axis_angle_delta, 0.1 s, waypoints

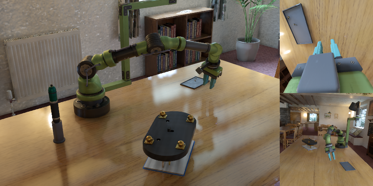R 204 564 53, -28 18 -94, 95 19 -24, 30. Camera 1268 -612 718, -74 52 -42, 58 81 -2

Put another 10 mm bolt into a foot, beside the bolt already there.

position: -2.1 1.2 -0.6; rotation: 0.39 -0.02 0.92 8.2
